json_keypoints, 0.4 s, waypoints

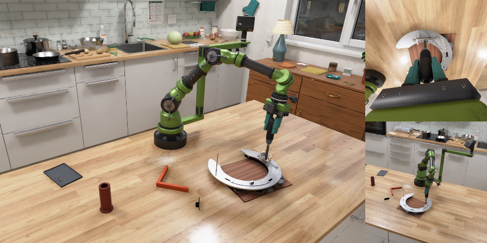R 441 203 198, -1 -15 -99, 100 -1 -1, 30. Camera 1101 -796 747, -71 56 -42, 61 79 3
{"arm": {"points": [442.0, 220.8, 316.8, 415.7, 203.0, 198.3, 466.1, 202.5, 197.9]}}

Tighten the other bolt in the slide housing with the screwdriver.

{"arm": {"points": [441.7, 220.8, 311.6, 430.9, 202.8, 193.0, 450.8, 202.5, 192.9]}}
